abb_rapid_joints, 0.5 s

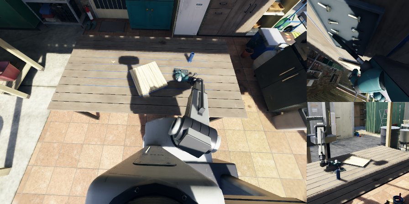R joints 25 56 157 85 -89 70, 640 -23 82, 47 72 51, 4 57 -82, 0, tips 36 63 103, 19 31 73, 5 29 74, -8 26 70, -20 28 71. Torso joints 690. Base. Camera 10 172 884, 36 1 -93, 3 -100 0
MoveAbsJ [25.0,56.1,157.0,85.1,-88.6,70.3], vmax, fine, tool0;
g_MoveTo 0.0;
Set_thumb [35.7,63.3,103.1];
Set_index [19.2,31.4,73.5];
Set_middle [5.4,28.8,73.5];
Set_ring [-8.5,25.6,69.5];
Set_little [-20.4,27.5,71.1];
Set_torso [690.2];
Set_base [0.0,0.0,0.0];

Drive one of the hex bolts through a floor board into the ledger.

MoveAbsJ [25.2,56.5,160.1,84.1,-89.5,71.0], vmax, fine, tool0;
Set_thumb [34.4,64.7,101.8];
Set_index [19.9,29.6,69.3];
Set_middle [5.4,28.8,73.4];
Set_ring [-9.1,29.4,54.6];
Set_little [-17.3,26.6,47.2];
Set_base [0.0,-0.1,0.0];
